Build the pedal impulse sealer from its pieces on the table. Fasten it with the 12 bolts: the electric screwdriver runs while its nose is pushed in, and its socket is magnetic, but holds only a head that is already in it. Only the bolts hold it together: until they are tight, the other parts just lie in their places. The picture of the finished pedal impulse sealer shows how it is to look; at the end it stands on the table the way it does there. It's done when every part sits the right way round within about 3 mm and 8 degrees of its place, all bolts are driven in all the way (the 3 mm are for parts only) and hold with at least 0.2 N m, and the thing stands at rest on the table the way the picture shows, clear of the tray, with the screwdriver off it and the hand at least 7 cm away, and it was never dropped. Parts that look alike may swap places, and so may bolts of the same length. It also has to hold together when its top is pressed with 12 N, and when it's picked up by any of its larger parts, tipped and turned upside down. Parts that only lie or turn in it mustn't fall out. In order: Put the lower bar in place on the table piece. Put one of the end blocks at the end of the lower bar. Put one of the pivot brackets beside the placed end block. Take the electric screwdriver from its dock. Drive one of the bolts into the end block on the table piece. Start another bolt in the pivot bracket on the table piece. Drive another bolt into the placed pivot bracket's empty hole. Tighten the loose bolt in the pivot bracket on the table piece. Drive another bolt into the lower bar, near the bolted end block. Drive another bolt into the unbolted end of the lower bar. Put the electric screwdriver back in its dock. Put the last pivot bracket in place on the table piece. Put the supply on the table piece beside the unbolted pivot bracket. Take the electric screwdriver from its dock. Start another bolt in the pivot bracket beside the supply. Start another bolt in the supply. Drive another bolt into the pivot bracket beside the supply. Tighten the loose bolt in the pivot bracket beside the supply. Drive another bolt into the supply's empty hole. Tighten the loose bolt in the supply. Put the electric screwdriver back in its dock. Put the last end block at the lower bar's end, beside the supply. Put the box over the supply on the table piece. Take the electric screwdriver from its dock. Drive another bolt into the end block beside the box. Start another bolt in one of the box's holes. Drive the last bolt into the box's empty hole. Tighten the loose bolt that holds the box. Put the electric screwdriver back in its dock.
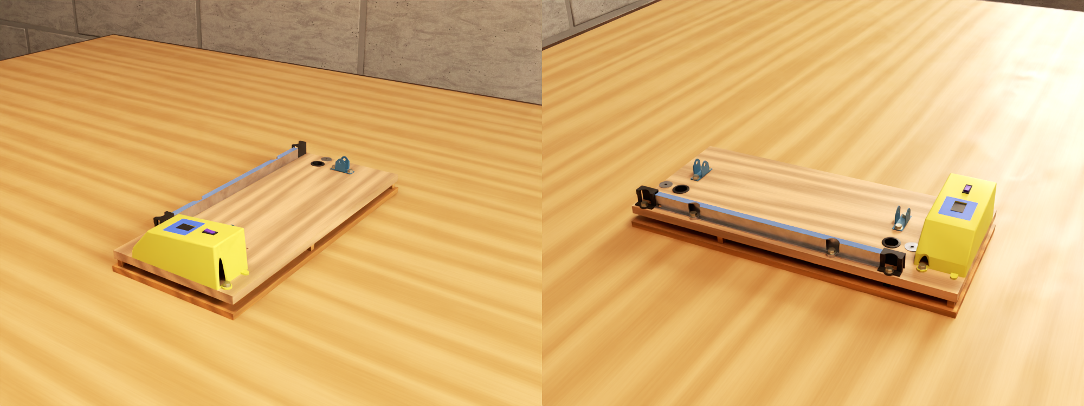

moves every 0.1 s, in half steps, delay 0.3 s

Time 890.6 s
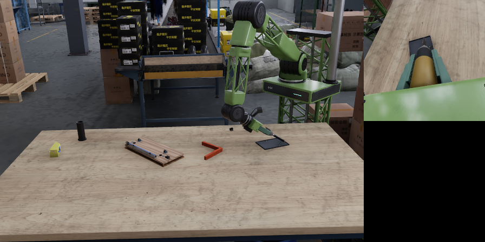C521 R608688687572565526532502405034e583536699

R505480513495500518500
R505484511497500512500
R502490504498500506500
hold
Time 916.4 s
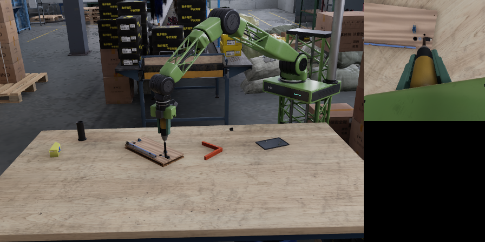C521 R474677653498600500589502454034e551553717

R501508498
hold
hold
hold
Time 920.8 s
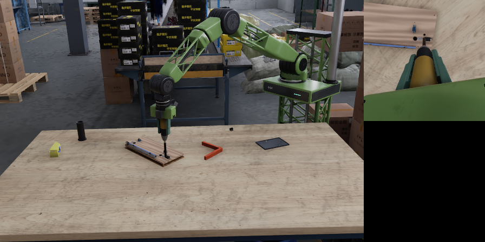C521 R474677653499600500589501454034e551553717

hold
hold
hold
hold
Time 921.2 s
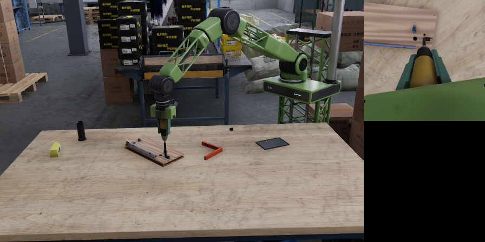C521 R474677653499600500589501454034e551553717

hold
hold
hold
hold
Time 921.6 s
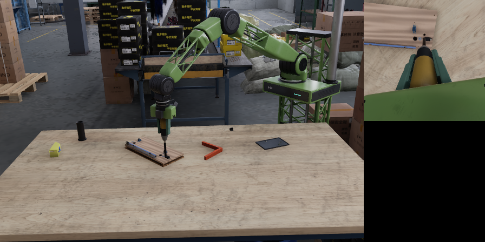C521 R474677653499600500589501454034e551553717

hold
hold
hold
hold
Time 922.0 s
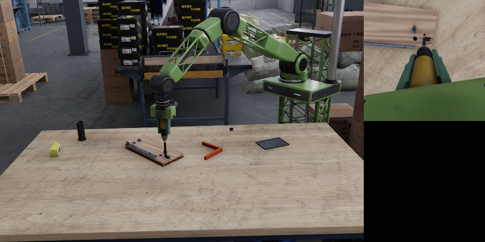C521 R474677653499600500589501454034e551553717

hold
hold
hold
hold
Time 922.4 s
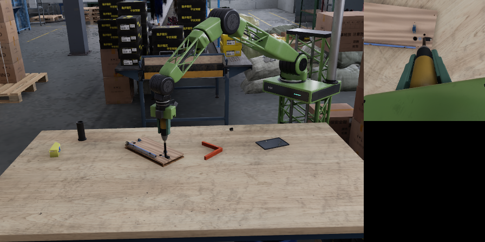C521 R474677653499600500589501454034e551553717

hold
hold
hold
hold
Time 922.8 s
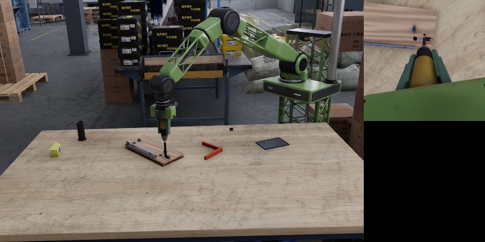C521 R474677653499600500589501454034e551553717

hold
hold
hold
hold
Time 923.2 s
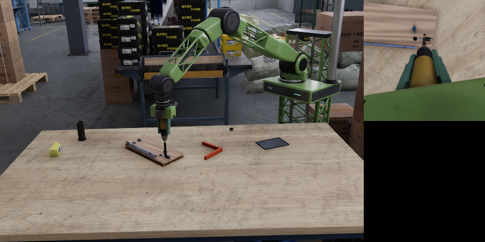C521 R474677653499600500589501454034e551553717

hold
hold
hold
hold
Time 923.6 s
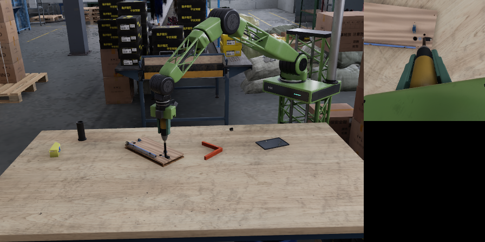C521 R474677653499600500589501454034e551553717

hold
hold
hold
R499500502499500497500
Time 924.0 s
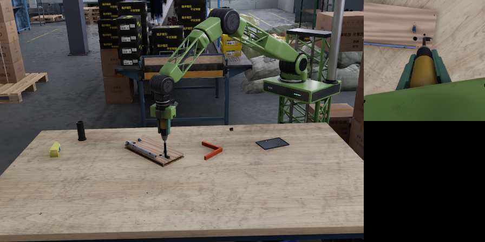C521 R474677653499600500589501454034e551553717

R497498501498500496500
R495498504496500495500
R492498504496500492500
R488500507495500489500
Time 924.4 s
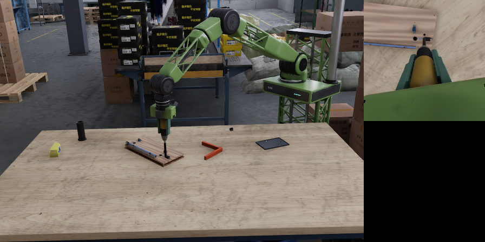C521 R474677653500600500589500454034e551553717

R486500510493500488500
R485500511492500487500
R484500509492500490500
R484502509494500491500
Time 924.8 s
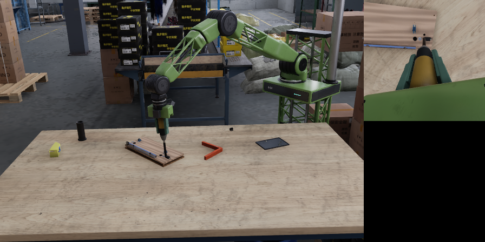C521 R472677654509599495589490455034e546556720

R486502510494500491500
R486502510494500491500
R487502508496500492500
R489500509496500492500
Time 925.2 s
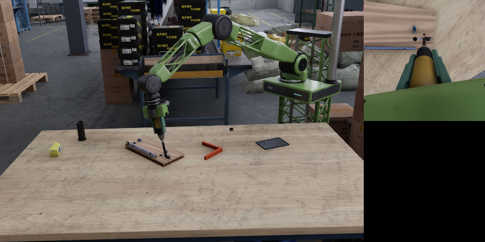C521 R469677656518598488587478456034e541561724

R490500508496500492500
R490500508495500494500
R490502508496500492500
R490500508496500492500
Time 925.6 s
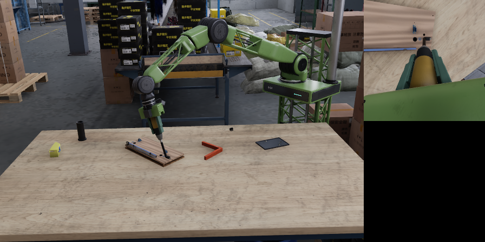C521 R467678657525596484585471457034e537566726

R491498506497500493500
R492494504
R494494501498500499500
R496492502
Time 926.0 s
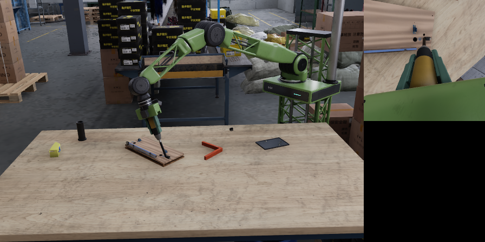C521 R465678659531593481583463458034e534570729

R498488503502500501500
R505478496504500505500
R511474488503500507500
R516474480508500513500
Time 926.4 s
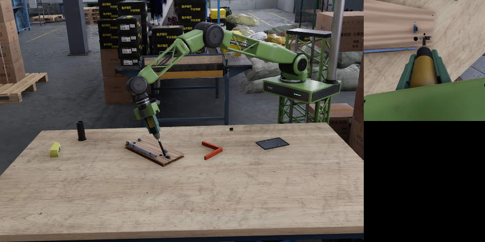C521 R464677659531593480583463458034e533570729

R521480473513500521500
R527486468516500526500
R529488469518500527500
R525490471516500523500
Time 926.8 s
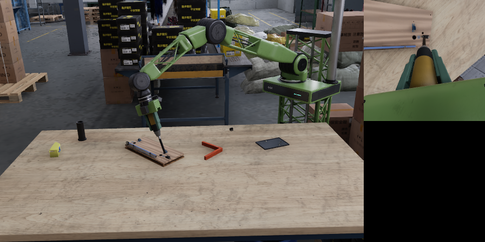C521 R467672656524596485585472457034e540562725

R520490475513500521500
R516492480510500517500
R515494481507500512500
R510494490504500505500
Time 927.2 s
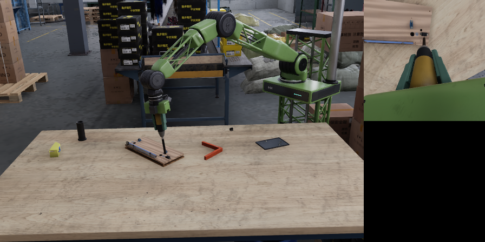C521 R472670649506600496589493455034e550554717

hold
hold
hold
hold
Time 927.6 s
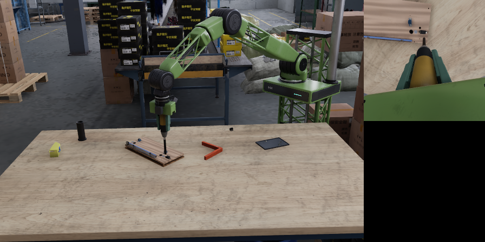C521 R475669646499600501589501455034e553553715

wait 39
R503500499
R507502500
R512506501
R515510503
R518514502
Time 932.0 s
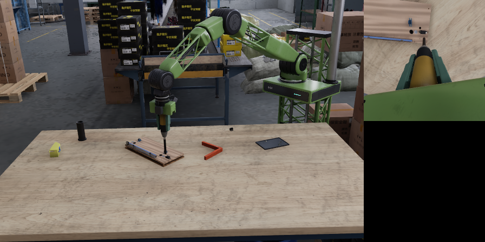C521 R475670646499600501589501455034e554552714

R518516502
R512514503
R505512506
R501506506
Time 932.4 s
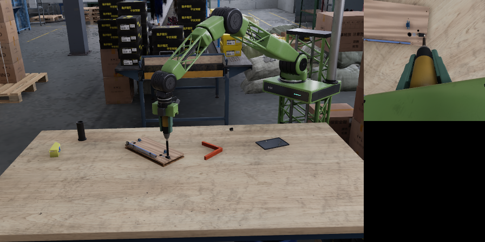C521 R478673647499600500589501455034e555551714

hold
R500498500
hold
hold
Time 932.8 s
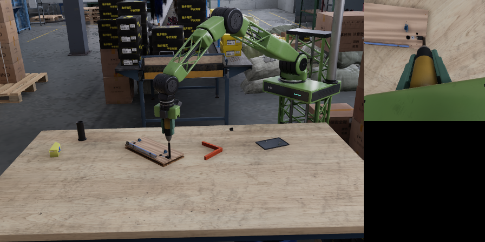C521 R480675648499600501589501455034e555551714

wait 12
R499498502
hold
R499500502
hold
R500500500
R500500500
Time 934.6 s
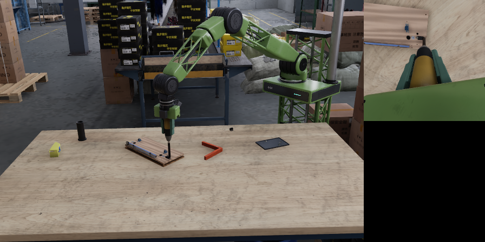C521 R479675648499600501589501455034e554551714

R500502500
R500502500
R500504500
R500498500
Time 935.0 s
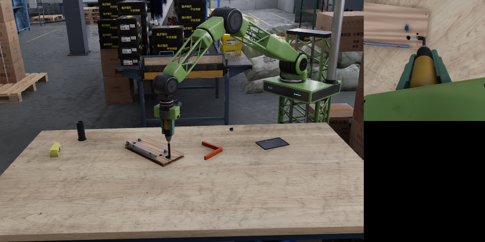C521 R479676648499600501589501455034e554552714

hold
hold
hold
hold
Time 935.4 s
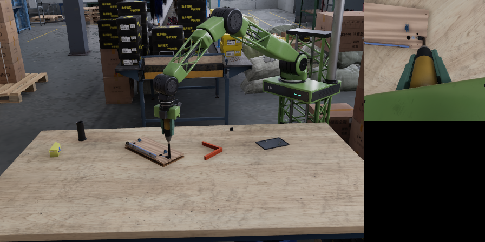C521 R479676648499600501589501455034e554552714

hold
hold
hold
hold
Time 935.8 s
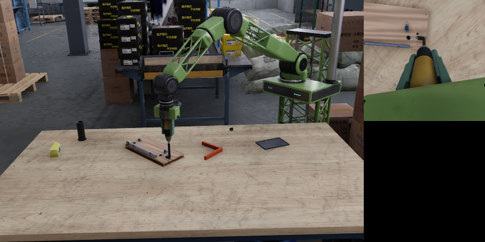C521 R479676648499600501589501455034e554552714

R500500500
R500502500
R500504500
R500506500
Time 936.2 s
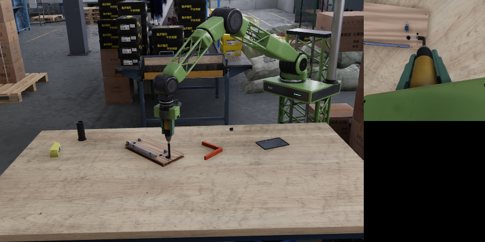C521 R479676648499600501589501455034e554552714

R500508500
R500508500
R500508500
R500508500
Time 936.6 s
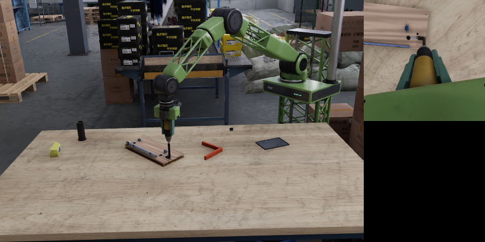C521 R479676648499600501589501455034e554552714

R500508500
R502508501
R502508501
hold
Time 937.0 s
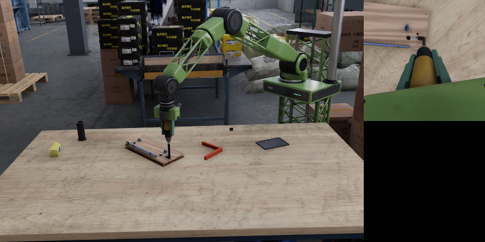C521 R479677648499600501589501455034e554552714

R500508500
R500508500
R500510500
hold
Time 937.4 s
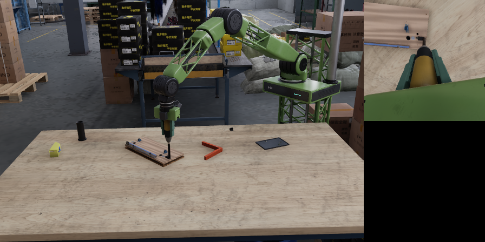C521 R479677648499600500589501455034e554552714

R502508501
R502508501
hold
hold
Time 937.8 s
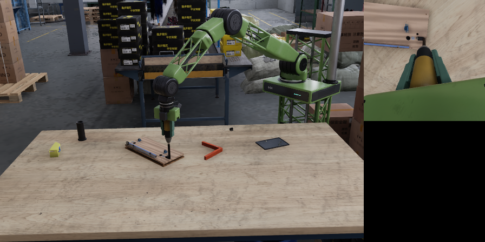C521 R479677648499600500589501455034e554553714

hold
hold
hold
hold
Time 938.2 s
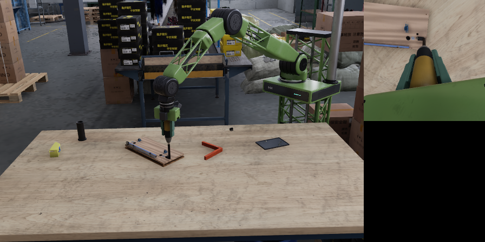C521 R479677648499600500589501455034e554553714

hold
hold
hold
hold
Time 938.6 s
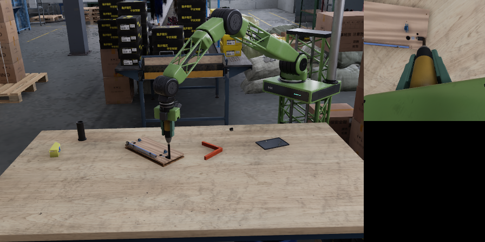C521 R479677648499600500589501455034e554553714

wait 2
R500504500
R500502500
R500500500
R502498501
hold
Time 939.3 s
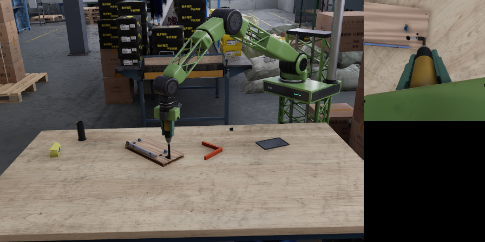C521 R479677648499600500589501455034e554553714

R500500500
hold
hold
hold
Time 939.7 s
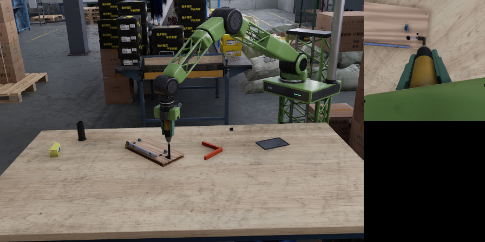C521 R479677648499600500589501455034e554552714

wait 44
R500498500502500501500
R501498498
R501498496505500503500
R503498492507500505500
R504498491510500507500
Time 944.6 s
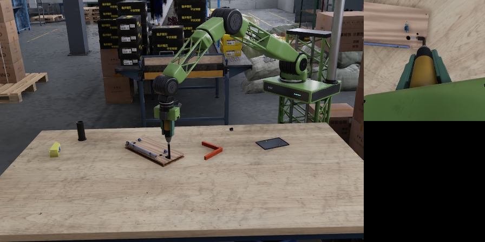C521 R479677648499600501589502455034e554552714

R506498487510502507500
R507498486513502506500
R508498484513500506500
R510500485513500506500
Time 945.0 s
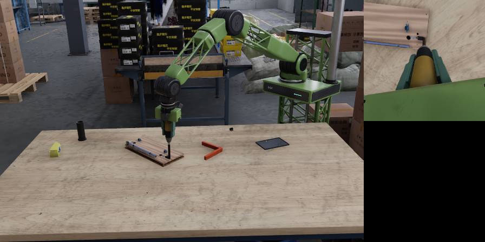C521 R480677646495600508589508455034e557554710

R509498487513500506500
R508498488510500507500
R508500488508500506500
R507498490509500504500
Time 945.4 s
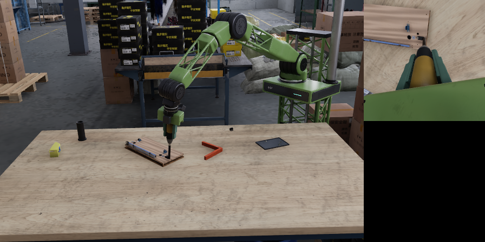C521 R481677643489598518588518456034e560558704

R505500489511500505500
R505500489510500507500
R505500489510498507500
R505498489509500504500
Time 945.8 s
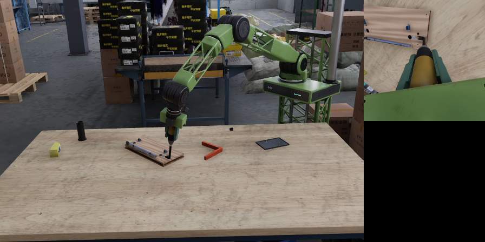C521 R483678641485595527587526458034e562561699

R505498489508500503500
R506496492505500503500
R505496493503500502500
R503492495
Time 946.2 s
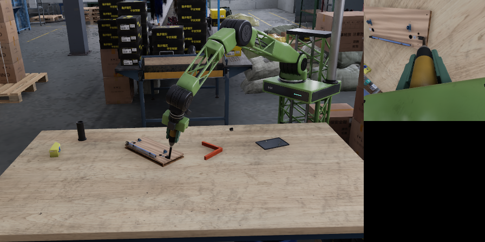C521 R484678639481592533586532460034e564565696

R502488497
R503482499498500499500
R500474500
R496464502497500498500
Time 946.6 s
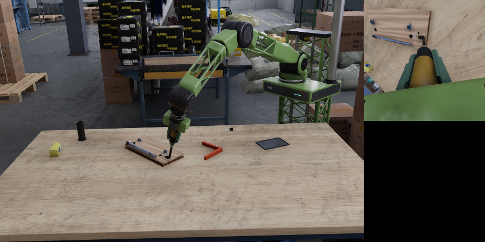C521 R484677637480592534586533460034e565565694

R491452506489500495500
R484438513482500490500
R478428521477500487500
R475428522474500485500
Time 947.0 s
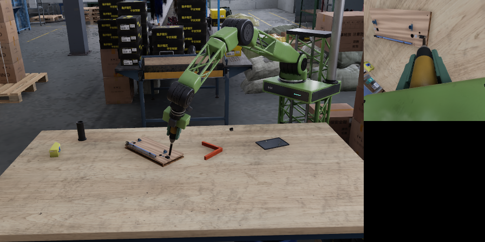C521 R484670638482594530586530459034e565560698

R478430521473500486500
R480438518476500489500
R483448515481500489500
R485458514486500493500
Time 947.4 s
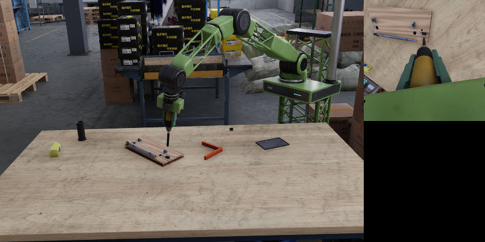C521 R479656642491598515588515456034e561548710

R490468510491500496500
R494474508495500497500
hold
hold
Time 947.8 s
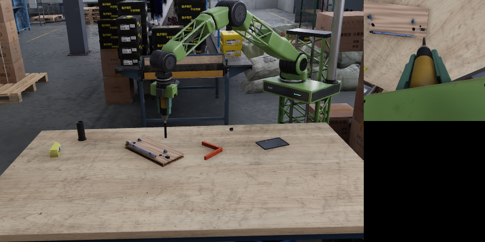C521 R476646645498600502589503454034e559541717

hold
hold
hold
B501499499
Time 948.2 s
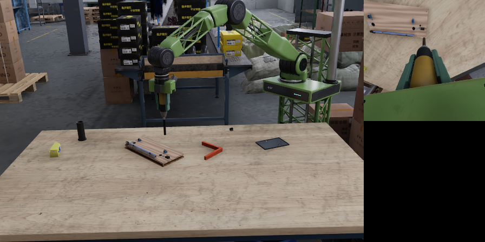C521 R476644645499600501589501454034e559541718

B505496496
B513490489
B523482481
B532476474
B540471468
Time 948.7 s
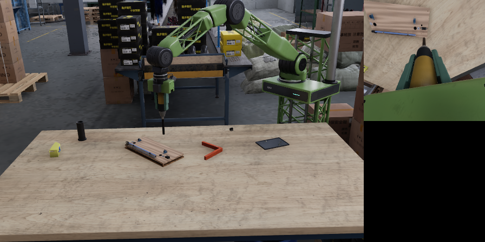C521 R467644650498600501588502452034e554541720

B545468464
B550467461
B554467459
B556468459
